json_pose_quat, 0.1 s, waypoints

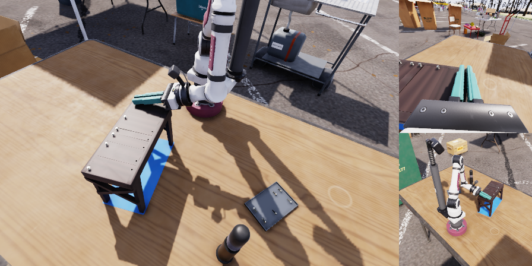R 303 -88 202, 33 -89 -30, -94 -35 -1, 6. Camera 645 293 619, -59 -28 -76, -49 87 7
{"arm": {"position": [0.303, -0.088, 0.202], "rotation": [0.336, 0.660, -0.462, 0.487], "gripper": 0.006}}

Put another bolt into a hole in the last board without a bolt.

{"arm": {"position": [0.303, -0.088, 0.199], "rotation": [0.335, 0.662, -0.463, 0.485], "gripper": 0.003}}
